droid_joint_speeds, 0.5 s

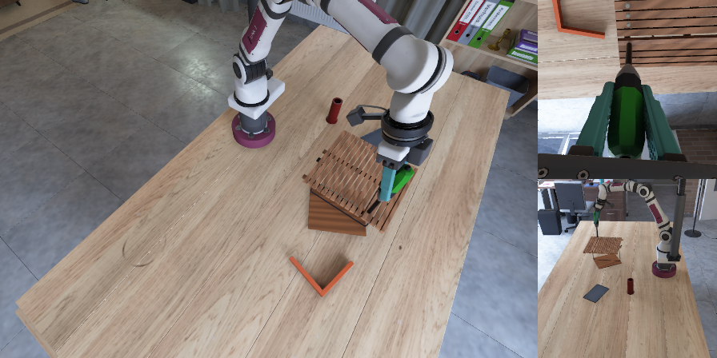R joints 21 26 74 -16 74 -32, 487 -165 302, 31 -5 -95, 18 98 1, 31. Camera 410 -489 725, -28 41 -87, 82 57 0

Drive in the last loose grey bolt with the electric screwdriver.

[0.00, 0.00, 0.00, 0.00, 0.00, 0.00, 1.00]
